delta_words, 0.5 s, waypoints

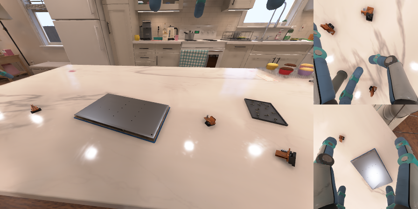R 71 -36 181, 0 100 0, -100 0 8, 126, tips 0 -73 123, 72 0 123, 0 72 123, -72 0 123. L -664 134 355, -14 99 -10, -54 1 84, 20, tips 0 17 123, 96 0 109, 0 -16 123, -96 0 109. Base. Camera 256, 0 56 83, 100 0 0

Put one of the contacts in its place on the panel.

R right 0 L left 66 down 22 near 86 ccw 2 open 3t500501500i500500500m500499500r500500500
